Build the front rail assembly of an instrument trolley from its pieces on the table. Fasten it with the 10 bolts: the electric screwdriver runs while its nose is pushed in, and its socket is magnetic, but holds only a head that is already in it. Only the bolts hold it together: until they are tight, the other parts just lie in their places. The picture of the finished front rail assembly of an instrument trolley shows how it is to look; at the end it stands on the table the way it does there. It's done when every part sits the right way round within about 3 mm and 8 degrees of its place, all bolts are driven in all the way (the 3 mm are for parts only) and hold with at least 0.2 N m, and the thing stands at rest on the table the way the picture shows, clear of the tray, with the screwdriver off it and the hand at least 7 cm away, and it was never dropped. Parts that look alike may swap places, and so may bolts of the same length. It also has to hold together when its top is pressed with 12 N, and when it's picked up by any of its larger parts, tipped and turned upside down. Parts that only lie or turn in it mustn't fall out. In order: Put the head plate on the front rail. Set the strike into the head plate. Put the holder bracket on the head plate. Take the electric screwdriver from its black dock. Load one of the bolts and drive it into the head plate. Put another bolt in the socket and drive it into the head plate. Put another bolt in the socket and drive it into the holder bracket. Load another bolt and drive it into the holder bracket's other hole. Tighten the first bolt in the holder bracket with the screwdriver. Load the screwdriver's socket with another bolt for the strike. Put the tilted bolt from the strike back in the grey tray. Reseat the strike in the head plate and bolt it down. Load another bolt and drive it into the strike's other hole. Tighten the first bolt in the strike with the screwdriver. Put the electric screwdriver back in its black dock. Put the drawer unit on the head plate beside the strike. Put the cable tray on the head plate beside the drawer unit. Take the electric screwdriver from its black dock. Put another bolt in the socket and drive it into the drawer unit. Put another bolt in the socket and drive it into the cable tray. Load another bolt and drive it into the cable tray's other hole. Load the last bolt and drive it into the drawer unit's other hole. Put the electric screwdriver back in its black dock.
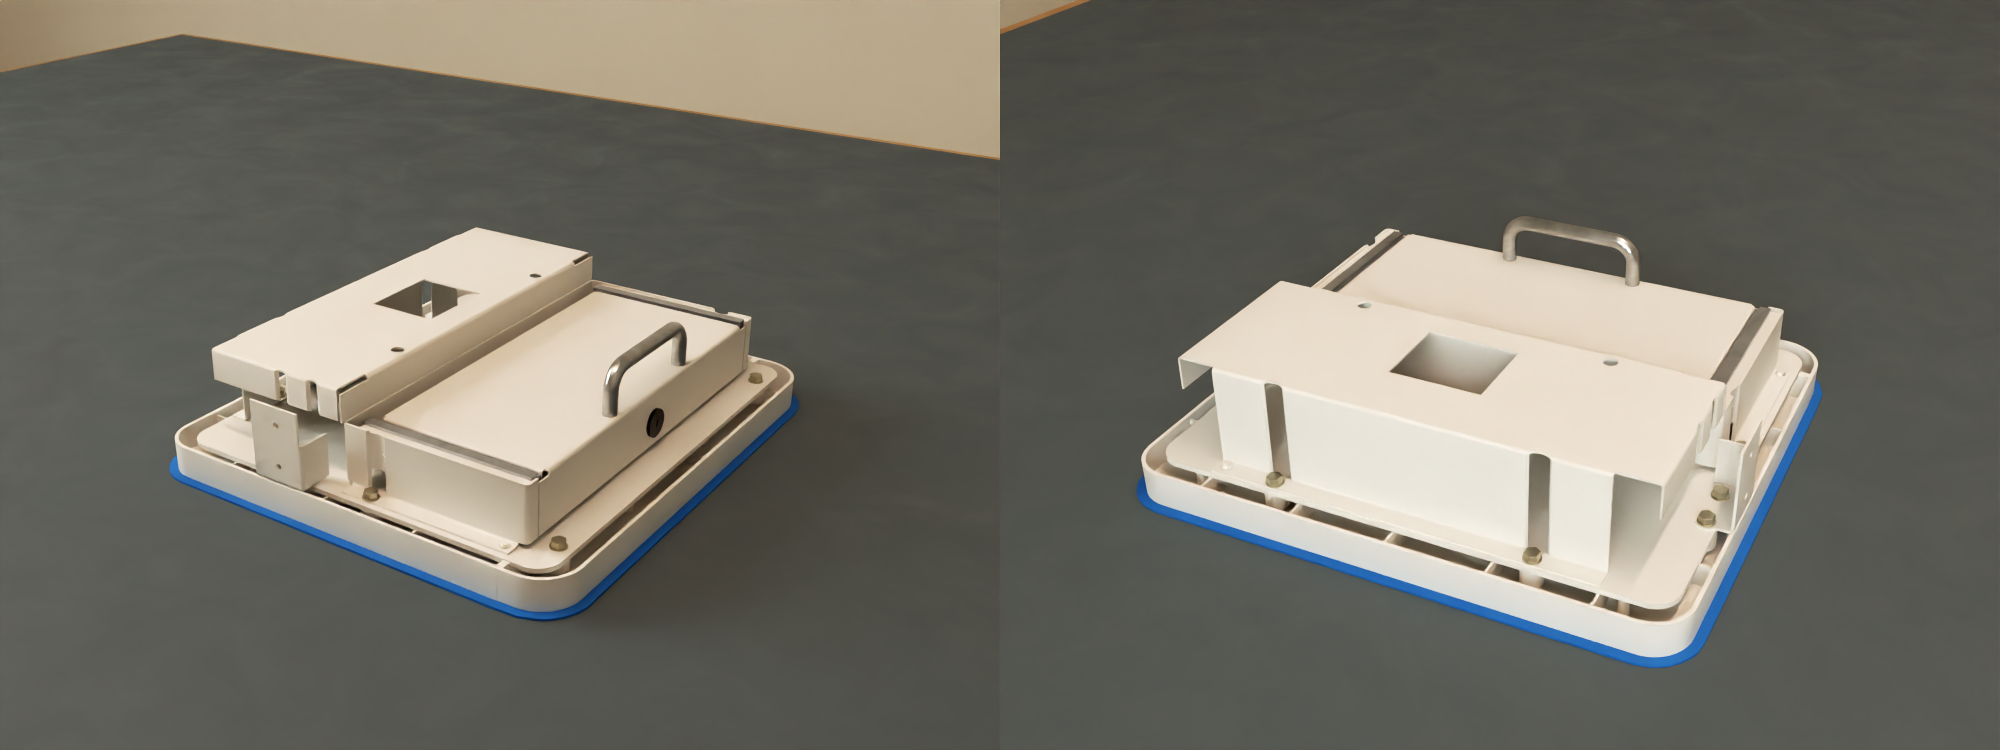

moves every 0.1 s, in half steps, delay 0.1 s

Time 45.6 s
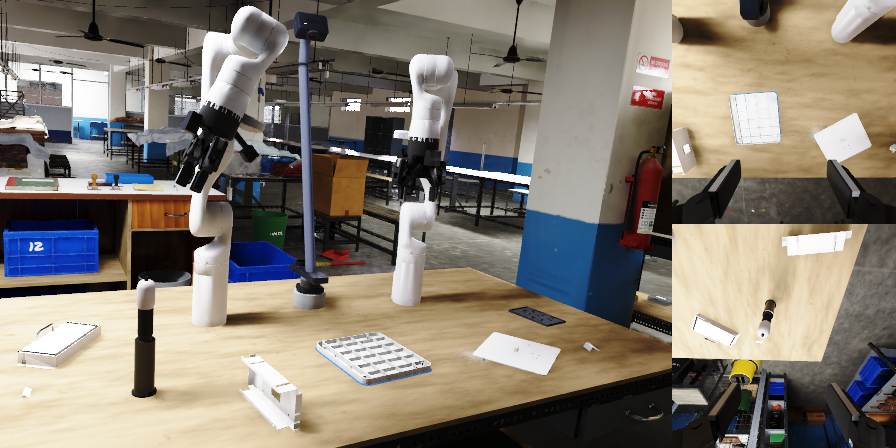C511 R433542496466592478550498413085e432470586 L555550585499600499589502546086e574470662

R454526480503518495500e482506467
R453526482503518495500
R452526484503520495500e478508467
R454526485503520495500e473508467
R451526488503518493500
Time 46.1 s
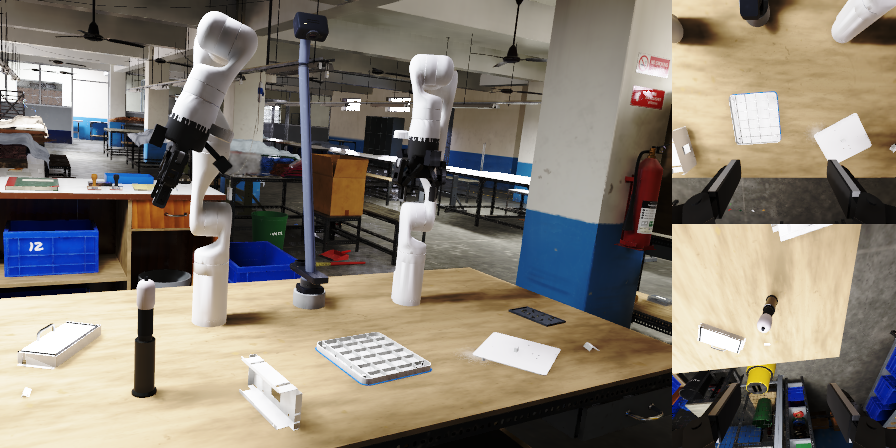C511 R422548491467593486535499406085e428472577 L555550585499600499589502546086e574470662

R452524488502518492500e470508475
R452524490501520494500
R454524494502518492500e466508479
R452522495502518492500e460508481
R452522495502518492500
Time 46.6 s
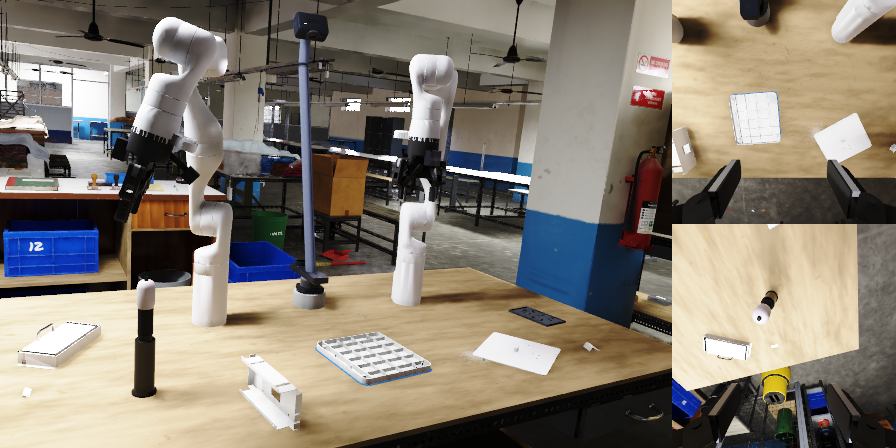C511 R408555488472596495516499401085e420474569 L555550585499600499589502546086e574470662

R455522496500518491500e465508485
R454520498499518493500e459508489
R455518501499516493500
R457518502500516491500e461508493
R456516504500516491500
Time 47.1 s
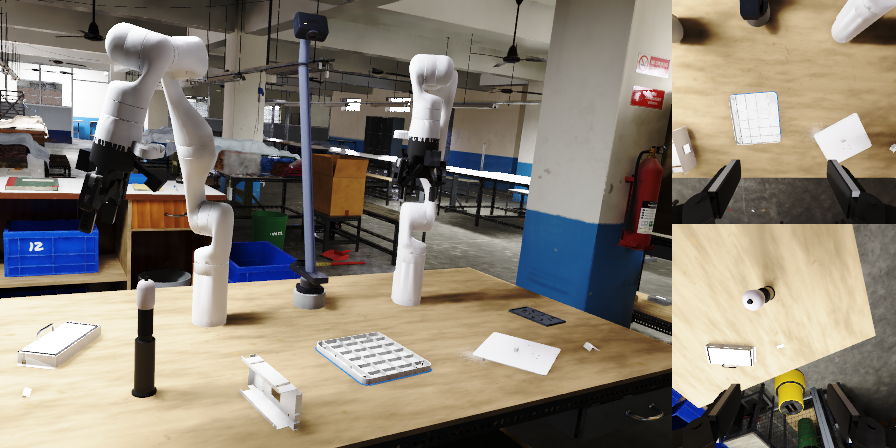C511 R395561488478598499499499400085e410477566 L555550585499600499589502546085e574470662

R459516503500516491500e461510494
R461512503499514493500
R460514505499514493500e461510499
R464510505499514493500
R464512505499514493500e463510502
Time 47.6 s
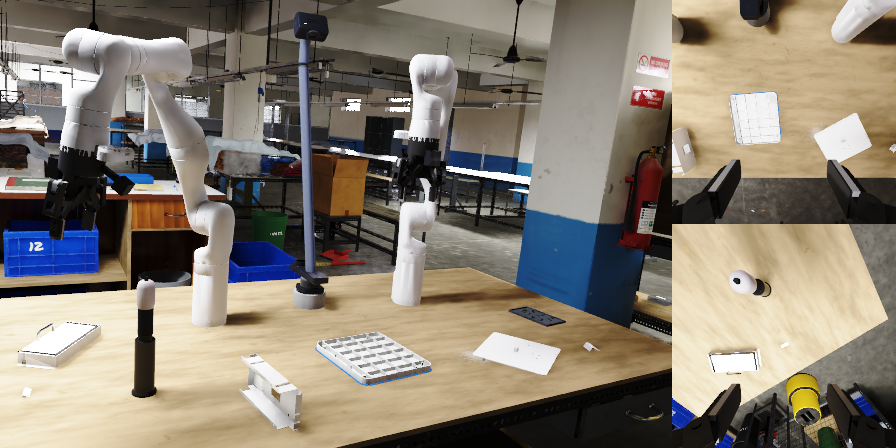C511 R384565489486599501485499401085e400479565 L555550585499600499589502546086e574470662

R466510506499512493500
R466508506498512495500e468508507
R471508506498512495500
R472508507498512495500e472506507
R472506507498510495500
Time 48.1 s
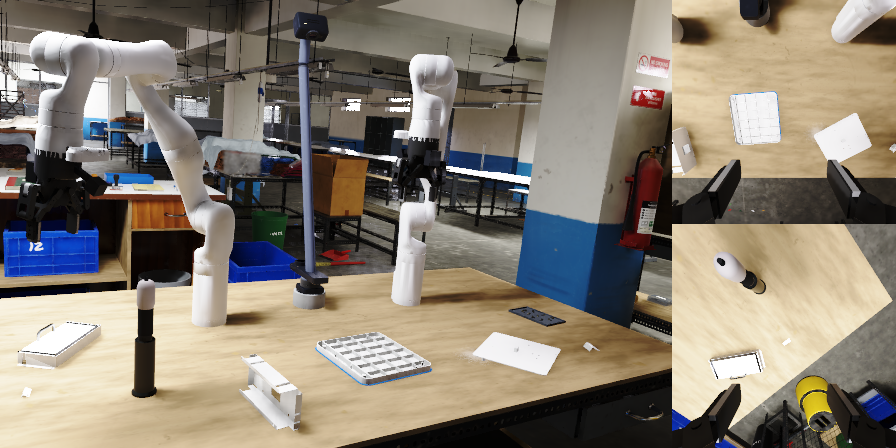C511 R376567490491600501474499403085e392481566 L555550585499600499589502546086e574470662

R475506506498508495500
R478506505498508495500e477506507
R480504506498508495500
R482504505497508496500
R485502504499506497500e483504507
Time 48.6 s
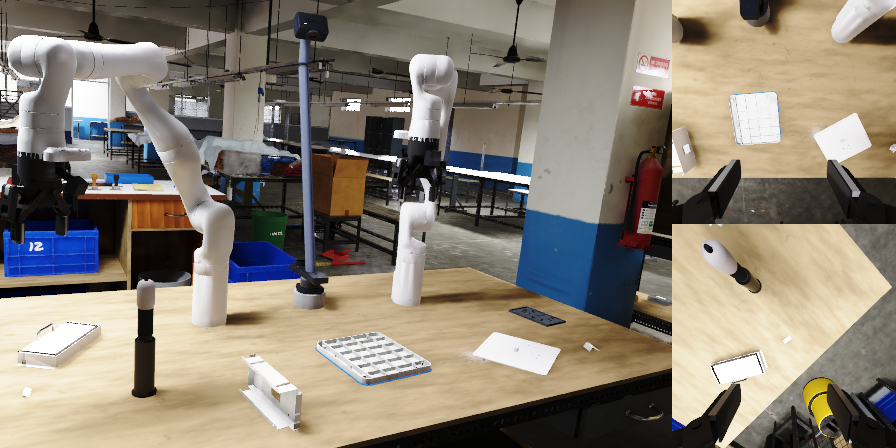C511 R369569492496600500465499406085e386483568 L555550585499600499589502546086e574470662

R487502505499506497500
R488502503499504497500
R489502504499504497500
R494500504
R495500502
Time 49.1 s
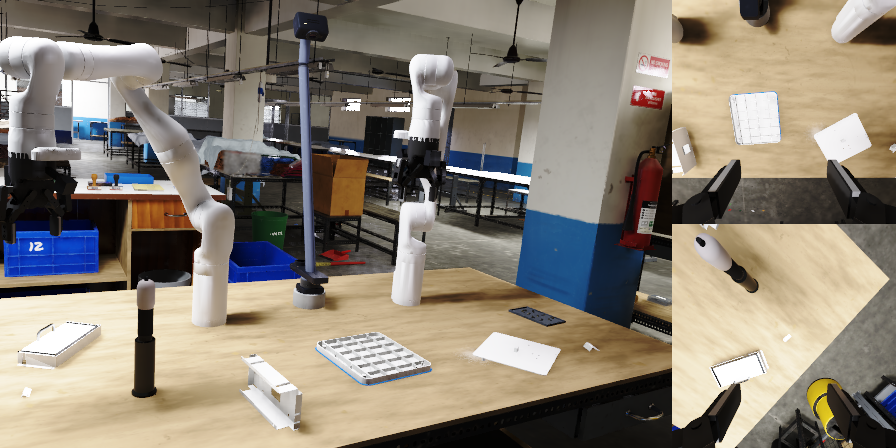C511 R366570493499600499460499408085e383483570 L555550585499600499589501546086e574470662

R497500501500502500500
hold
hold
hold
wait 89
R498508499500500500494 L506506501500496500496
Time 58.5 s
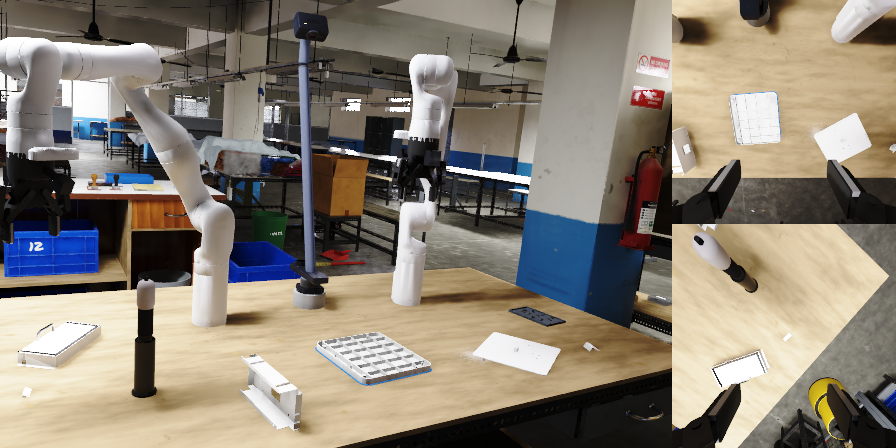C511 R365570494499600499459499409085e383483570 L555550585499600499589501546086e574470662

R497534496e486508498 L524522500500482500500
R495562496500500500486 L542540500500466500490
R493584497 L555554500500454500500
R491588496498500499491 L562560501500450500494
R491596496 L564564500500448500500
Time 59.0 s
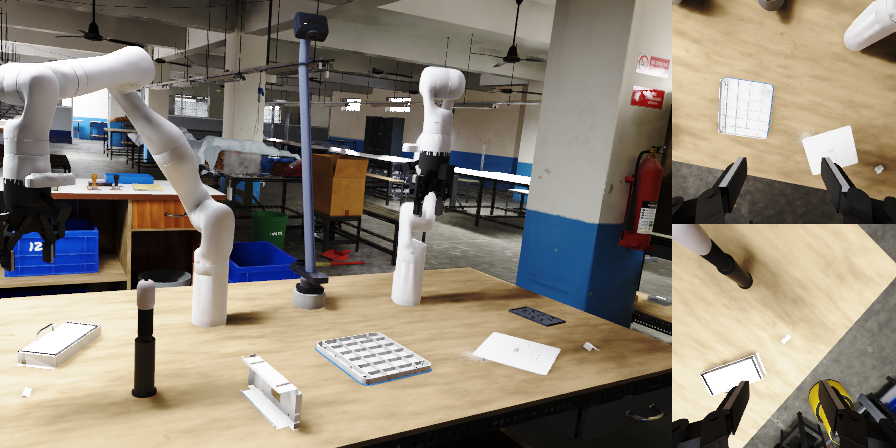C511 R363584492499600499459499409066e379486568 L565559585499600499573501568071e575470663

R491594496499500502492 L565564498498448499494
R491594496 L567562499498448499500
R491594496498500499493 L566562501498450499494
R491594496498500499500 L564562500500450500500
R495588497e472534475 L563562499500448500494
